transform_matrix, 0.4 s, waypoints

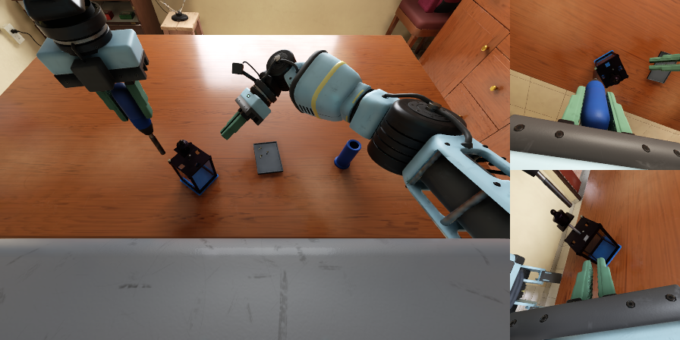R 531 75 883, -49 70 -52, 86 30 -41, 9. L 453 216 1034, -1 0 -100, 17 -99 0, 31. Base. Head 0 60. Camera 179 0 1297, 50 0 -87, 0 -100 0
right matrix: 0.134 0.863 -0.487 0.531 0.645 0.297 0.704 0.075 0.752 -0.409 -0.517 0.883; gripper: 0.009
left matrix: 0.985 0.170 -0.007 0.453 0.170 -0.985 0.001 0.216 -0.006 -0.002 -1.000 1.034; gripper: 0.031
base: 0.000 0.000 0.000
head: 0.000 1.048

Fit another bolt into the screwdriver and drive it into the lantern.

right matrix: 0.584 0.687 -0.432 0.539 0.739 -0.231 0.633 0.056 0.335 -0.689 -0.643 0.862; gripper: 0.010
left matrix: 0.985 0.170 -0.007 0.453 0.170 -0.985 0.001 0.216 -0.007 -0.002 -1.000 1.034; gripper: 0.000
head: -0.003 1.045
